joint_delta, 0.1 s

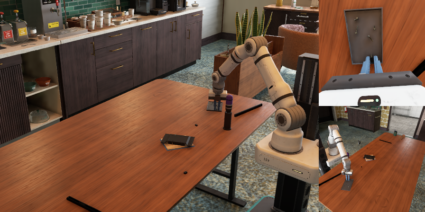R joints 109 38 98 -8 37 45, -146 -546 16, -12 -8 -99, -54 84 0, 11. Torso joints 380. Base. Camera 1685 611 930, -69 -62 -39, -67 74 0

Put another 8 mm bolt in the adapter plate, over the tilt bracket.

R500500500500500500489 B500500500
